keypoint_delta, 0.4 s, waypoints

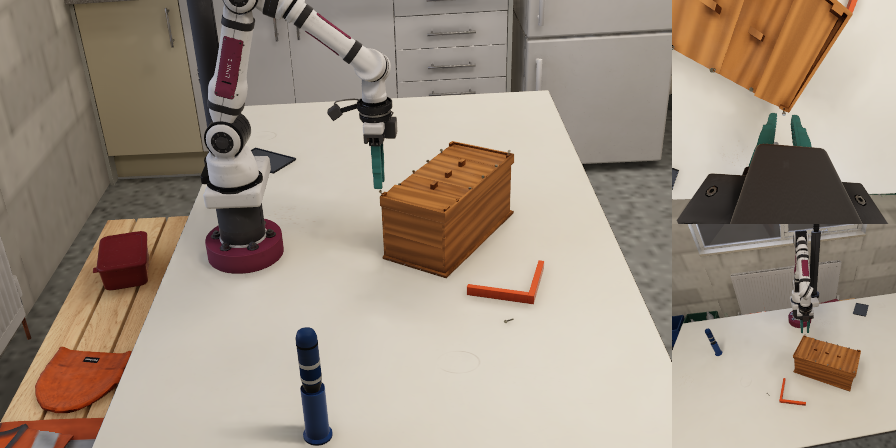R 29 787 1568, 0 100 0, -19 0 -98, 20. Camera 975, -4 49 87, 100 8 0

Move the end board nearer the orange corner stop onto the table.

R503504500487500491493500509
